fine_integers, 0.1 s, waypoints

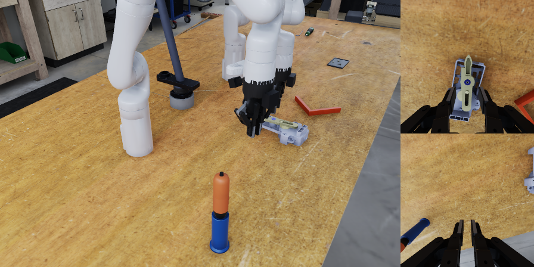R 451 -293 201, 0 0 -100, 33 94 0, 14. L 390 14 105, 0 -1 -100, -9 100 -1, 42. Camera 752 -1003 692, -46 69 -56, 84 55 -1
45055,-29339,20073,5294,30945,-60,1360,38974,1410,10515,-1470,31338,-100,4169

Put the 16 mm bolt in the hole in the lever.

45121,-29275,20094,5217,30922,-47,1360,39034,1594,11597,-1434,31372,-14,4169
